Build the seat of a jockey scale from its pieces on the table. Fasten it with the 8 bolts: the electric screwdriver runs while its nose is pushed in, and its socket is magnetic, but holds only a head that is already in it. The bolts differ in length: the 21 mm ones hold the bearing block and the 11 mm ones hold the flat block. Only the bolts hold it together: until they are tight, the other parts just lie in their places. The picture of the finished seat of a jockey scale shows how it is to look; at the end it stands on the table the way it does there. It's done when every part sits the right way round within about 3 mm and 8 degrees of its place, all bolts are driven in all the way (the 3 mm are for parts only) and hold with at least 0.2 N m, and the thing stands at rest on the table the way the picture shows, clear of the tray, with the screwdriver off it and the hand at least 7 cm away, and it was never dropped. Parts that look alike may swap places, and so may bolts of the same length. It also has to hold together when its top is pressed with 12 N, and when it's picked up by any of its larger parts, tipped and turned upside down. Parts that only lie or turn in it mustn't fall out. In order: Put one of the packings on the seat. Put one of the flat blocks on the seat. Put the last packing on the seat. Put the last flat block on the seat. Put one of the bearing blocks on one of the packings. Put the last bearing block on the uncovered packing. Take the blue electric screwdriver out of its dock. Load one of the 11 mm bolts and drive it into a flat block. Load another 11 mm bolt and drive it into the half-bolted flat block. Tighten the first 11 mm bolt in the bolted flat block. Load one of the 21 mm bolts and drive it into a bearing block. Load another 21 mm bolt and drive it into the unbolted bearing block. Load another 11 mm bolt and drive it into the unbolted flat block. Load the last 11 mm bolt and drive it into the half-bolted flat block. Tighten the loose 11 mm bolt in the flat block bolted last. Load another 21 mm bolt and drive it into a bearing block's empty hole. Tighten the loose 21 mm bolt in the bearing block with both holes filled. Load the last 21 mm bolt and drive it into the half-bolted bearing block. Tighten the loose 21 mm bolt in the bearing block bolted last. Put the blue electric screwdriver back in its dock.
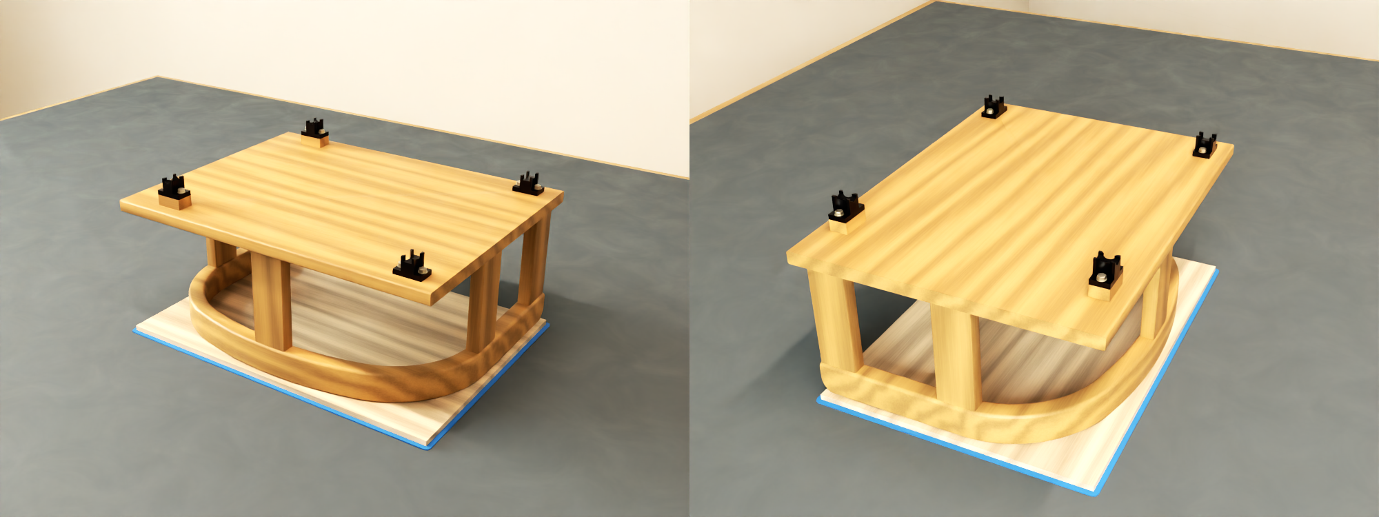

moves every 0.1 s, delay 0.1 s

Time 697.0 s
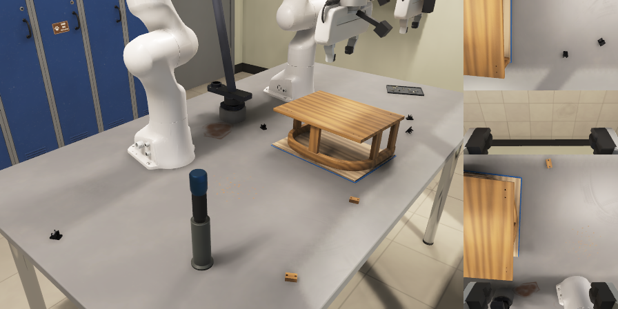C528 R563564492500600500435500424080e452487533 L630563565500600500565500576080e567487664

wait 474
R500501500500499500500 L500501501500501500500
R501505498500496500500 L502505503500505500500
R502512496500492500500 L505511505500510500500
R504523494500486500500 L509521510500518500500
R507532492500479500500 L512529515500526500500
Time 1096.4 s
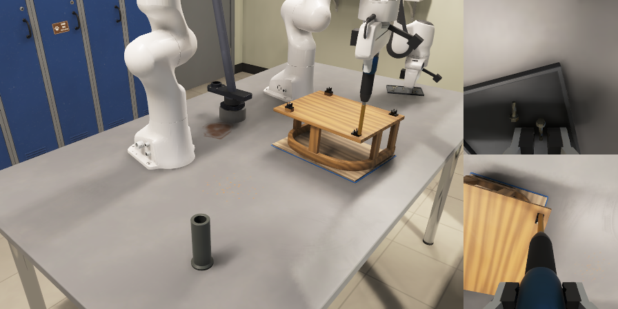C528 R584573500501600499450500413034e471490526 L690651676499600500449500414010e622510685

hold
hold
hold
hold
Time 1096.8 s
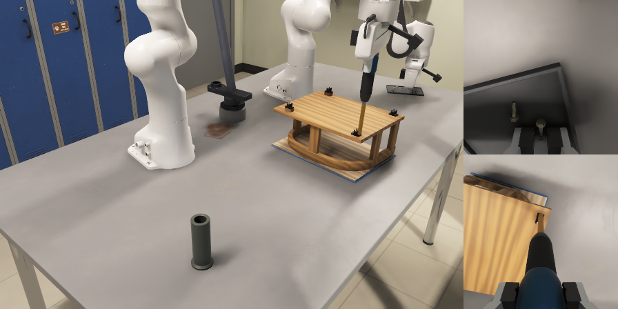C528 R584573500501600499450500413034e471490526 L690651676499600500449500414010e622510685

hold
hold
hold
hold
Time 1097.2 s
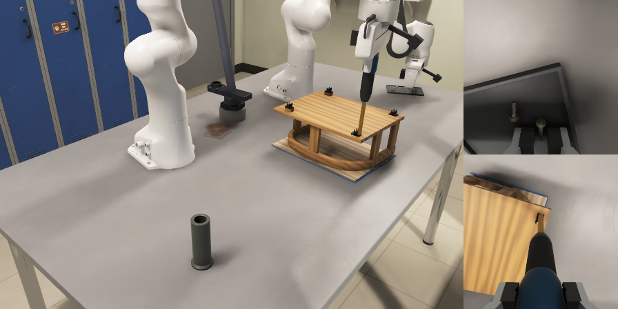C528 R584573500501600499450500413034e471490526 L690651676499600500449500414010e622510685

hold
hold
hold
hold
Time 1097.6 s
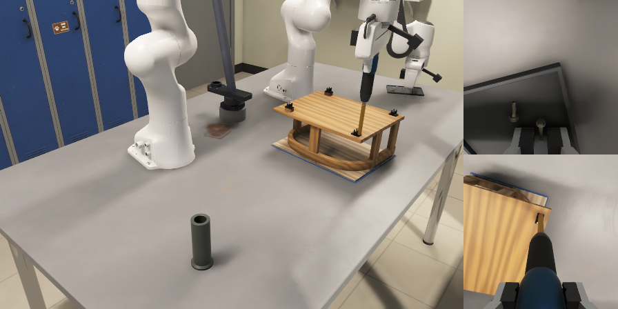C528 R584573500501600499450500413034e471490526 L690651676499600500449500414010e622510685

hold
hold
hold
hold
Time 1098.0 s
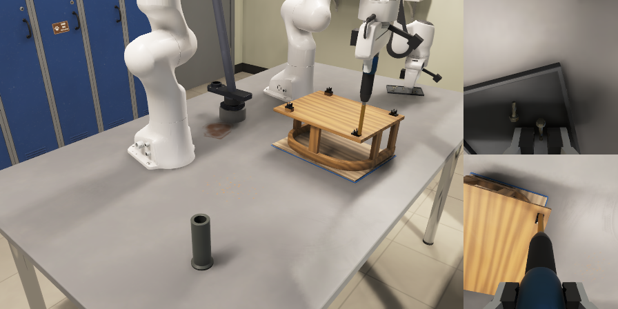C528 R584573500501600499450500413034e471490526 L690651676499600500449500414010e622510685

hold
hold
hold
hold
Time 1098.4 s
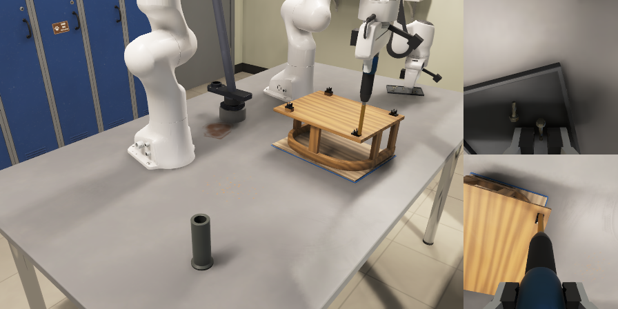C528 R584573500501600499450500413034e471490526 L690651676499600500449500414010e622510685

hold
hold
hold
hold
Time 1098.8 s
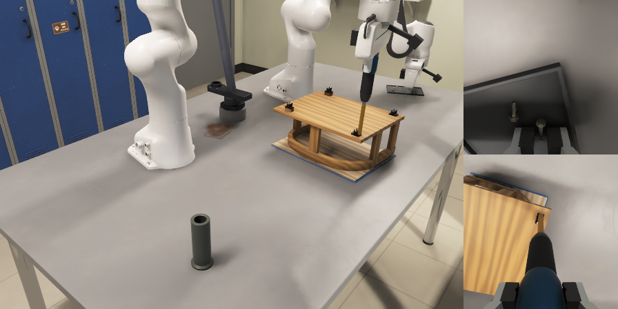C528 R584573500501600499450500413034e471490526 L690651676499600500449500414010e622510685

hold
hold
hold
hold
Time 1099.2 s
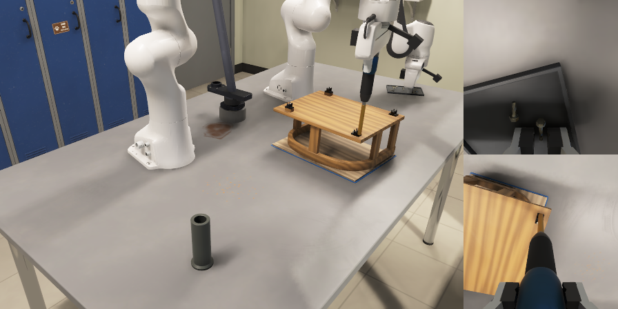C528 R584573500501600499450500413034e471490526 L690651676499600500449500414010e622510685

hold
hold
hold
hold
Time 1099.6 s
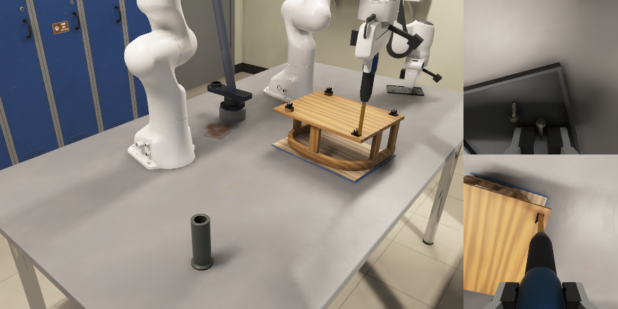C528 R584573500501600499450500413034e471490526 L690651676499600500449500414010e622510685

hold
hold
hold
hold
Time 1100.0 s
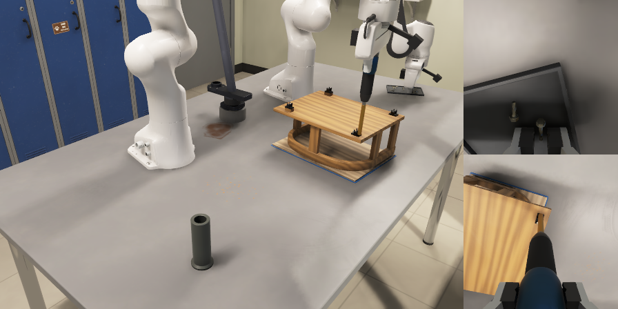C528 R584573500501600499450500413034e471490526 L690651676499600500449500414010e622510685

R500504500
R500502500
R501500499
R501497499
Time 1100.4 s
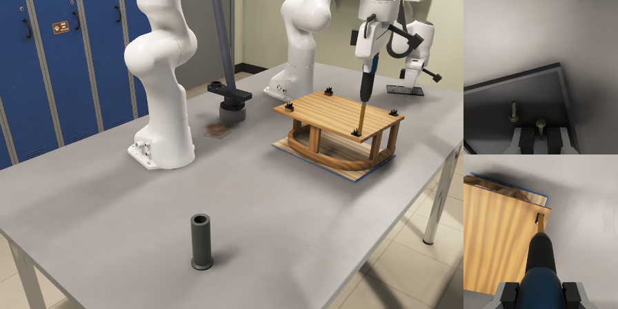C528 R584573500501600499450500413034e471490526 L690651676499600500449500414010e622510685

R501495499
R501490499
R501485500
R498485502
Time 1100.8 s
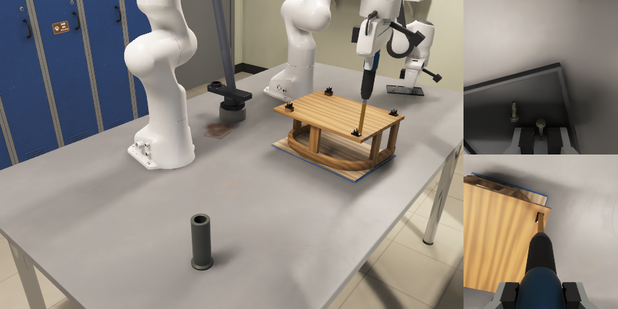C528 R585570500501600499450500413034e471490526 L690651676499600500449500414010e622510685

R494490506
R491494509
R491498510
R494505507
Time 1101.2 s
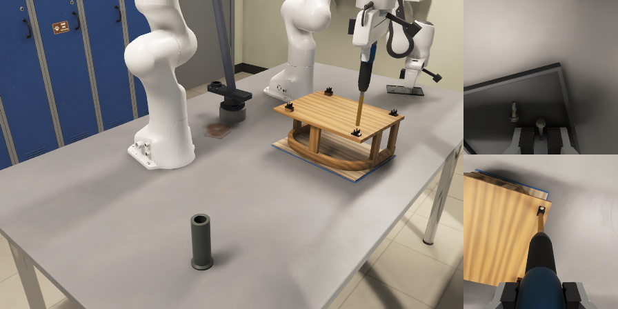C528 R582567503501600499450500413034e467489528 L690651676499600500449500414010e622510685

R498507503
R499508500
R500506499
R501503499
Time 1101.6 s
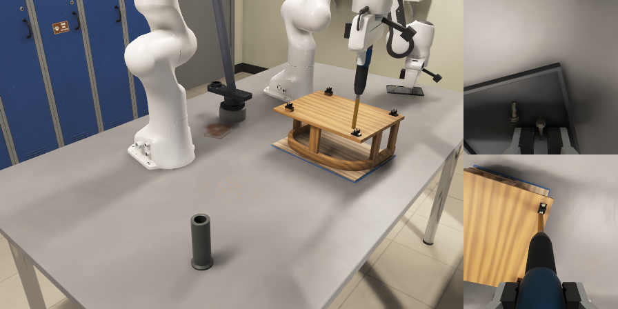C528 R581570504501600499450500413034e466489528 L690651676499600500449500414010e622510685

R501502499
R501501500
R500501500
R500501500
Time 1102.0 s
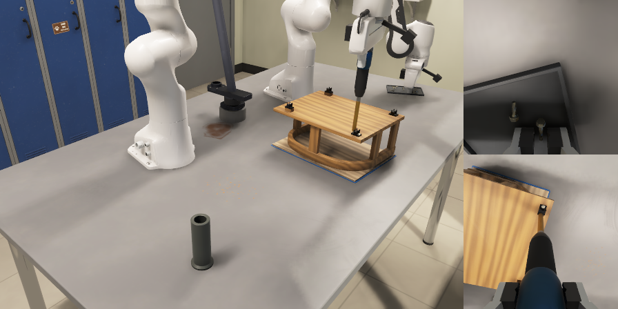C528 R581571504501600499450500413034e467489528 L690651676499600500449500414010e622510685

hold
hold
hold
hold
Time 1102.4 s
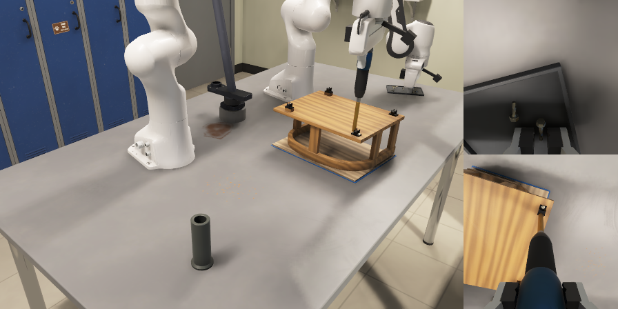C528 R581572504501600499450500413034e467489528 L690651676499600500449500414010e622510685

hold
hold
hold
R500500500
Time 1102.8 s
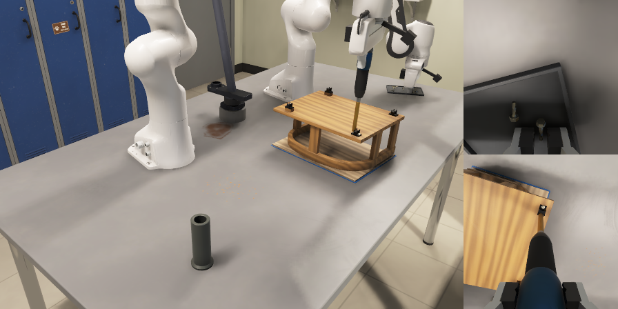C528 R581572504501600499450500413034e467489528 L690651676499600500449500414010e622510685

hold
R500501500
hold
hold
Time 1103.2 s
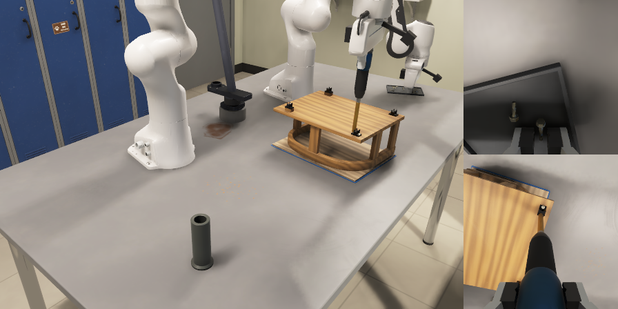C528 R581572504501600499450500413034e467489528 L690651676499600500449500414010e622510685

hold
hold
hold
hold
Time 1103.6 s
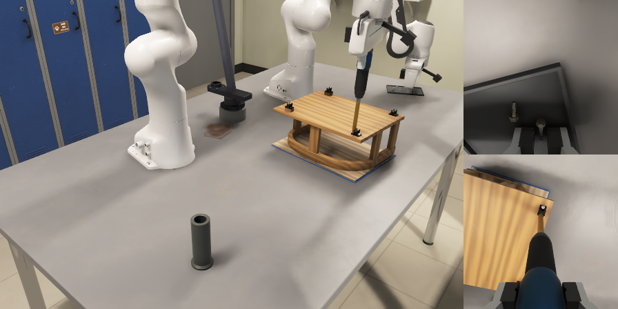C528 R581572504501600499450500413034e467489528 L690651676499600500449500414010e622510685

hold
hold
hold
R500502500
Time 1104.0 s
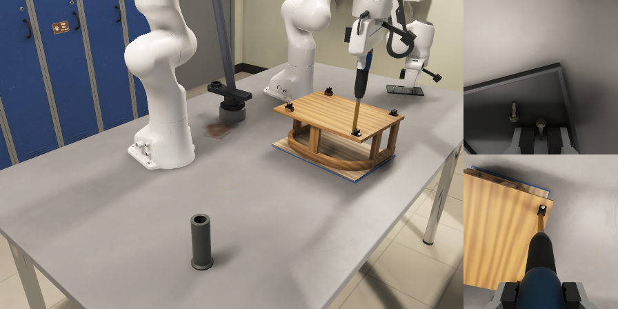C528 R581572504501600499450500413034e467489528 L690651676499600500449500414010e622510685

hold
R500503500
R500503500
hold
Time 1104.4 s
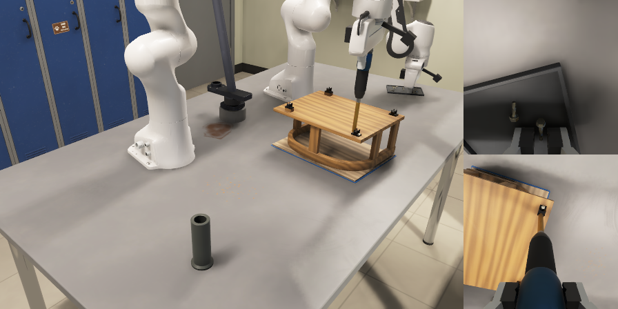C528 R581572504501600499450500413034e467489528 L690651676499600500449500414010e622510685

R500503500 L500500500500500500490
R500504500
hold
hold
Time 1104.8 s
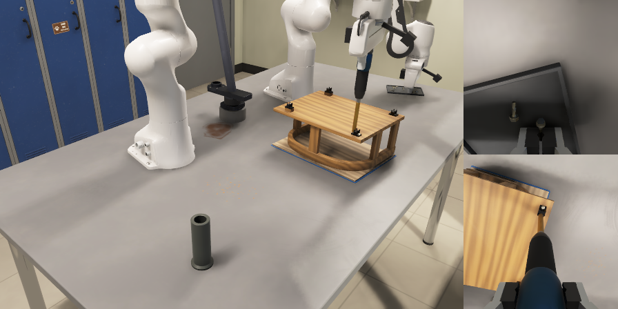C528 R581572504501600499450500413034e467489528 L690651676499600500449500414002e622510685

hold
hold
R500504500
hold
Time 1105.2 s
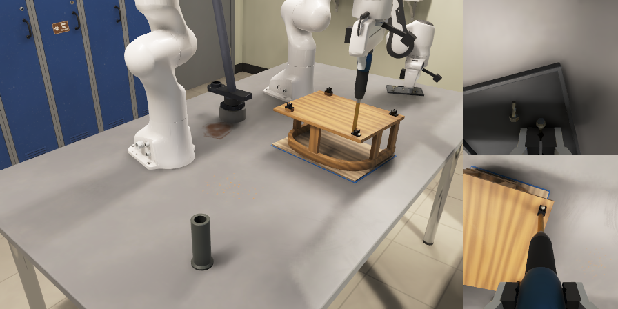C528 R581572504501600499450500413034e468489528 L690651676499600500449500414002e622510685

R500505500
hold
R500505500
hold
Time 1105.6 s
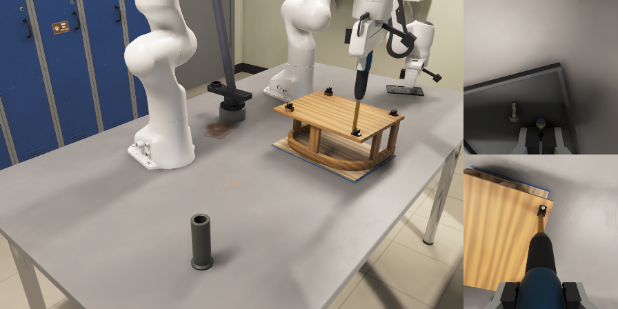C528 R581573503501600499450500413034e468489528 L690651676499600500449500414002e622510685

R499505500
R499505500
R500505500
R500505500
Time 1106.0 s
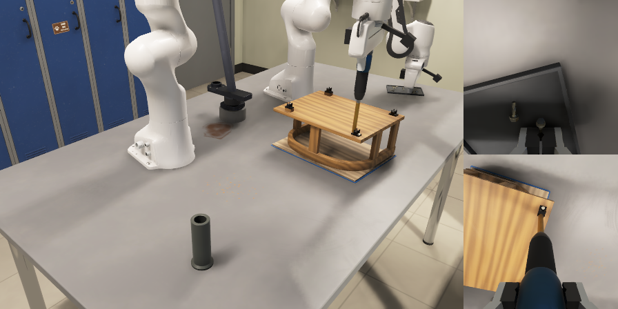C528 R581573503501600499450500413034e468489528 L690651676499600500449500414002e622510685

hold
hold
hold
hold
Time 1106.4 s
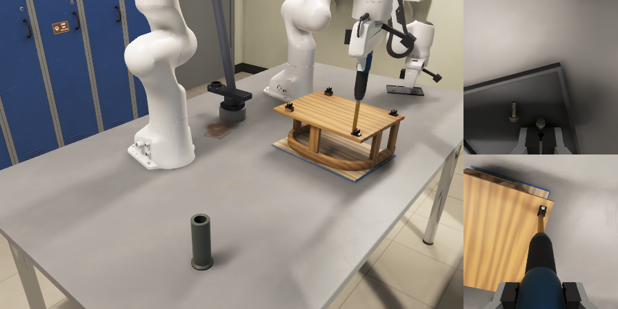C528 R581573503501600499450500413034e468489528 L690651676499600500449500414002e622510685

hold
hold
hold
hold
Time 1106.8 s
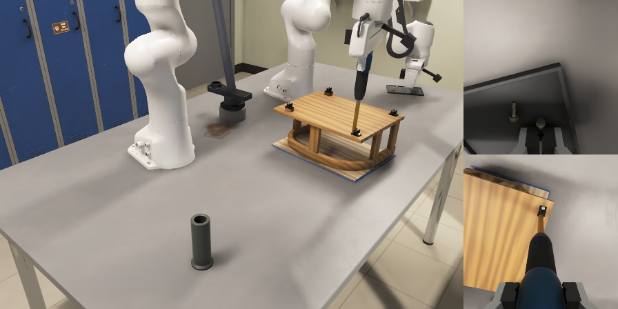C528 R581573503501600499451500413034e468489528 L690651676499600500449500414002e622510685

hold
hold
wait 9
R500503500 L500497500
R499502500 L499492499500499500500
